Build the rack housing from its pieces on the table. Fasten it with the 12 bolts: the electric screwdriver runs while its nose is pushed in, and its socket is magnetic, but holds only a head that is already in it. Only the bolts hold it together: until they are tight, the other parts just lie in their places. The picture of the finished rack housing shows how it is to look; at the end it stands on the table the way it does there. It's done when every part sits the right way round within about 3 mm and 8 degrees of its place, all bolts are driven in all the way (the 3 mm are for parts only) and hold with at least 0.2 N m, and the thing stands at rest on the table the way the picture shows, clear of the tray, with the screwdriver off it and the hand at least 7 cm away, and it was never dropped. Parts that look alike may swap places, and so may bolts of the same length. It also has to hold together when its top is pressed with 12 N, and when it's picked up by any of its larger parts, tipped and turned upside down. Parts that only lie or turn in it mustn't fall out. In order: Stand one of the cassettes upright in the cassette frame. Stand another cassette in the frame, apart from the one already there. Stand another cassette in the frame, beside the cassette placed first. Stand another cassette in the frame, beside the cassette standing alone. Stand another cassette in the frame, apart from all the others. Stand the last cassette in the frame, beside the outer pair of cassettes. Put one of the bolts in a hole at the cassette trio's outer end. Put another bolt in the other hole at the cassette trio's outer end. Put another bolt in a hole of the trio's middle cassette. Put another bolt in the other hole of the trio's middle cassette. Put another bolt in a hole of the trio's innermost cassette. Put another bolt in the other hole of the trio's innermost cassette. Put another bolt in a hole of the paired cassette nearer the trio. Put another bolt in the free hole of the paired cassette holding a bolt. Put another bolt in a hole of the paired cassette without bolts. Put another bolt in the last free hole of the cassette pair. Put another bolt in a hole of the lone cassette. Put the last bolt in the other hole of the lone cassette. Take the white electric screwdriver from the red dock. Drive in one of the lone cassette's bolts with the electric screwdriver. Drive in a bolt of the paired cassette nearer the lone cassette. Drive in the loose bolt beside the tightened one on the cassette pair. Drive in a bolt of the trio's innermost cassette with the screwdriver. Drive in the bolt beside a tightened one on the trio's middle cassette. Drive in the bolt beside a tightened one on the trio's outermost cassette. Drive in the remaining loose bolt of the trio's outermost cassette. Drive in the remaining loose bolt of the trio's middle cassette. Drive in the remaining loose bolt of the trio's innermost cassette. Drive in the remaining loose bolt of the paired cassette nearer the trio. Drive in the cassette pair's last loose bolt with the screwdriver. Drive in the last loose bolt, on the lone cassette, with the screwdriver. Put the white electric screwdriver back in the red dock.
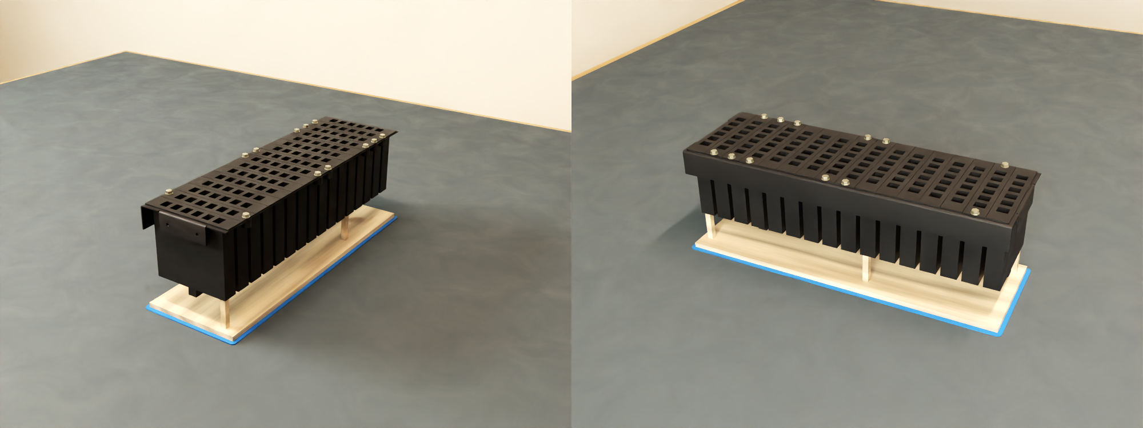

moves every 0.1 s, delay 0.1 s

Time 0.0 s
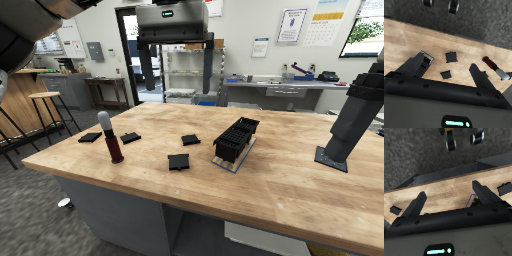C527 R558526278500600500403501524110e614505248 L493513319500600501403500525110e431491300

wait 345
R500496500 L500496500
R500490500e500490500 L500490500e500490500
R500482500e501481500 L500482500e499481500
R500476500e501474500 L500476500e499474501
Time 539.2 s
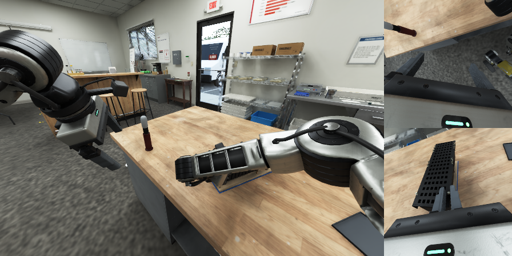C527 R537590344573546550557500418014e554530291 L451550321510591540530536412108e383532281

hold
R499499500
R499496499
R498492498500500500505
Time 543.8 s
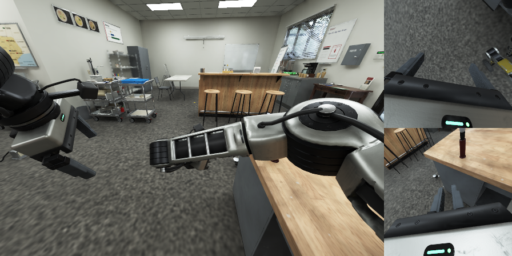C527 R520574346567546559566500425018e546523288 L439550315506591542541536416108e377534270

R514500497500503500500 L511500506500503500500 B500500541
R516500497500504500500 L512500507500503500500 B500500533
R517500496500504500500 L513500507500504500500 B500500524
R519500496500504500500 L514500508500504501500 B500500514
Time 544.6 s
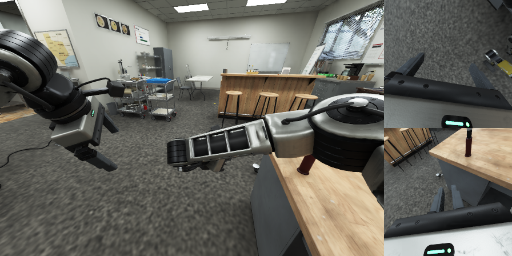C527 R533574343572546552558500419018e553521289 L450549321510591541531536412108e381532279

R504502501 B548500500
B546500500
B535500500
B518500500
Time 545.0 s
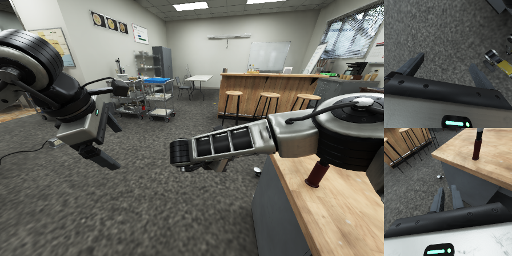C527 R535574342573546551557500418018e554521287 L451550321510591540530535412108e382532280

L500499498501500500500
hold
hold
hold
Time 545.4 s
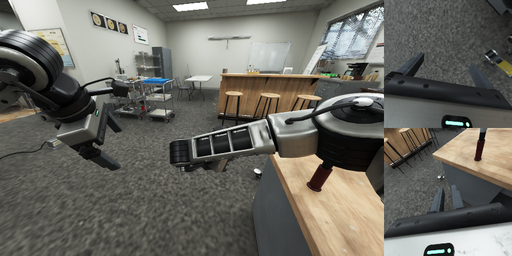C527 R535574342573546551557500418018e555521290 L451550321510591541530536412108e383532282

hold
hold
hold
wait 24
R500500500500500500505
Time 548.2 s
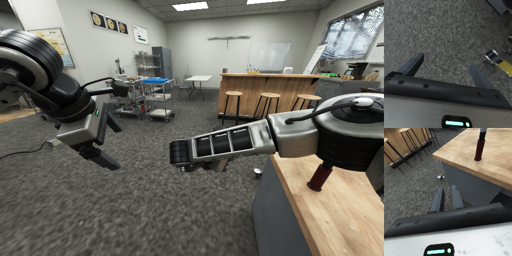C527 R535574342573546551557500418018e555521290 L451550321510591541530536412108e383532282

R503500500497499499500
R507500500494498498500
R512501500488495496500
R517501500482493494510
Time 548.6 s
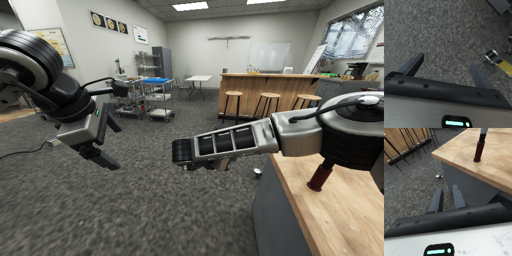C527 R537574342573547550559494419023e556521289 L451550321510591541530536412108e383532282

R525501500476490492500
R530502499472487491509
R534502499469485491500
R535501499468484492509
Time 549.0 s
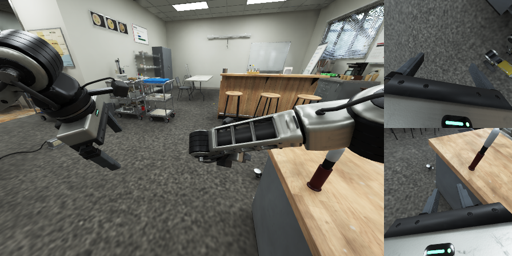C527 R547575342571556543568460439042e564517288 L451550321510591541530536412108e383532282

R536501499468482492500
R536501499468480493508
R536501499469479494500
R536500499470478495507
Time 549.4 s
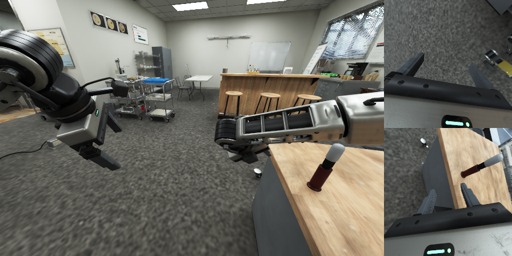C527 R563576342567566533573434484059e577513284 L451550321510591541530536412108e383532282

R537500499470477496500
R538500499471475497503
R538500500473474497500
R537501499474473498500
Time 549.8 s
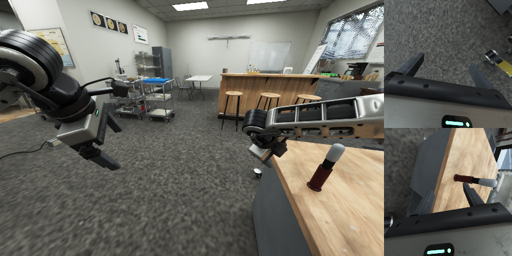C527 R578576342561575525565434538069e589511278 L451550321510591541530536412108e383532282

R538501500475472498500
R539501500476470499500
R538500500477469499500
R538500499478469499504
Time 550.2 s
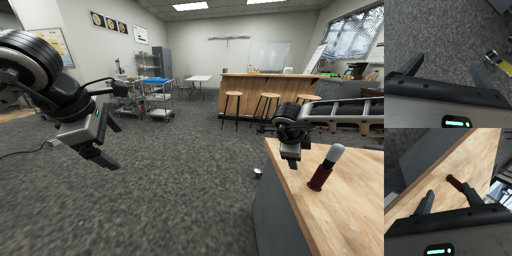C527 R594576342552583521539455581069e599512271 L451550321510591541530536412108e383532282

R538500500480468499500
R539501501481467499497
R538501501483466499500e514504487
R536501501485467499500
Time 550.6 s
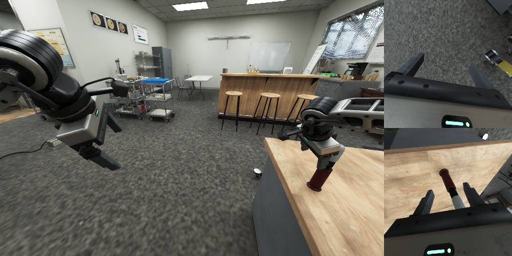C527 R610577342544588519495481598070e607514264 L451550321510591541530536412108e383532282

R531500501488472498500
R526501500490477498500
R518500500493483499500
R511500500496489500500
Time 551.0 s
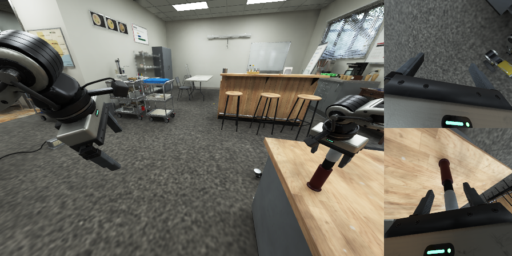C527 R623577342538590520458498591070e611516260 L451550321510591541530536412108e383532282

R506500501498494500500
hold
hold
hold
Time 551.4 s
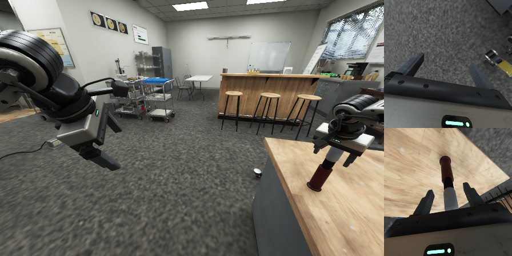C527 R625577342536591520451500587070e612517259 L451550321510591541530536412108e383532282

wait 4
R500500500500500500503
R501500500
R502501501500500500490
R505502503
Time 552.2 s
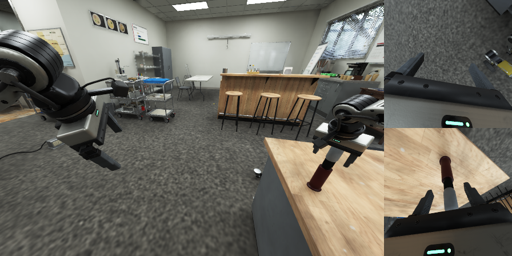C527 R625577342536591521451500587073e612517259 L451550321510591541530536412108e383532282

R508503505500500500485
R511503506
R511503506500500500495
R511503506
